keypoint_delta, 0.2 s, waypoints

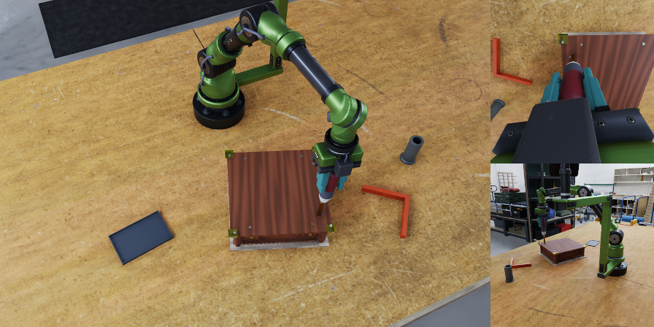R 204 865 560, -1 99 -11, -97 -4 -23, 33. Camera 1097, 1 81 58, 100 -1 0

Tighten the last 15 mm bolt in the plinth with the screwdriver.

R501494499497498500517501504
